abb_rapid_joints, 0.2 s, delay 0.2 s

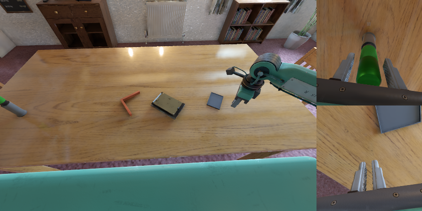R joints 62 76 -64 122 -97 93 -8, 453 -388 134, -1 -2 -100, 80 -60 0, 11. L joints 109 74 -119 57 -80 84 -108, 542 766 168, 0 0 -100, 100 0 0, 56. Torso joints 578. Base. Head -3 54. Camera 127 -3 599, 58 -3 -81, -5 -100 0
T_ROB_R: MoveAbsJ [61.9,75.6,-64.3,122.4,-96.8,93.1,-8.1], vmax, fine, tool0;
T_ROB_R: g_MoveTo 11.1;
T_ROB_L: MoveAbsJ [109.3,73.9,-118.8,57.3,-80.2,84.1,-108.3], vmax, fine, tool0;
T_ROB_L: g_MoveTo 55.5;
Set_torso [577.9];
Set_base [0.0,0.0,0.0];
Set_head [-3.1,54.1];

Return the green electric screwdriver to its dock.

T_ROB_L: MoveAbsJ [114.8,73.0,-116.0,55.6,-83.1,92.0,-108.7], vmax, fine, tool0;
